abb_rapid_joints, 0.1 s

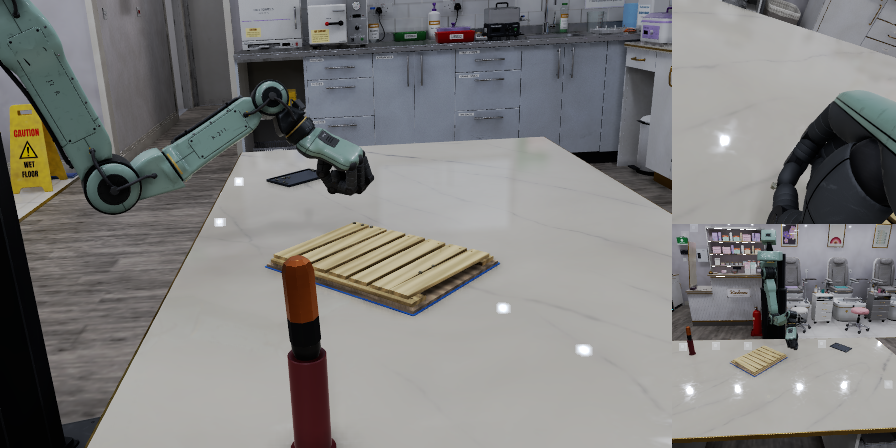R joints -37 12 105 -18 -80 47, 577 324 55, 7 25 -96, 99 -15 4, 0, tips 22 48 128, 25 64 130, 8 53 80, -13 50 71. Torso joints 578. Base. Camera 870 -999 445, -23 92 -32, 97 22 -5
MoveAbsJ [-36.6,12.4,105.1,-17.7,-79.8,47.1], vmax, fine, tool0;
g_MoveTo 0.0;
Set_thumb [22.3,48.4,128.3];
Set_index [25.0,63.6,130.2];
Set_middle [8.5,52.9,80.2];
Set_ring [-13.3,49.7,71.4];
Set_torso [577.6];
Set_base [0.0,0.0,0.0];

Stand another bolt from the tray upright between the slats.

MoveAbsJ [-30.8,11.3,106.3,-15.4,-78.2,45.9], vmax, fine, tool0;
Set_thumb [22.2,49.9,127.7];
Set_index [25.0,61.4,128.9];
Set_middle [8.4,52.9,80.6];
Set_ring [-13.3,49.6,71.3];
